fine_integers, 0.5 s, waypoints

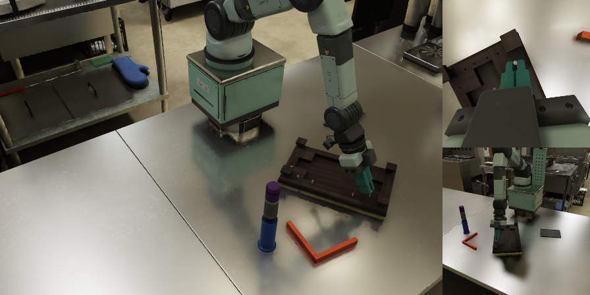R 545 51 71, 48 13 -87, 27 -96 0, 6. Camera 972 -709 882, -63 42 -65, 56 83 0
54547,5096,7118,-29413,-4065,-7869,602

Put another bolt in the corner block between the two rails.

54732,4909,6989,-29363,-4025,-8060,5
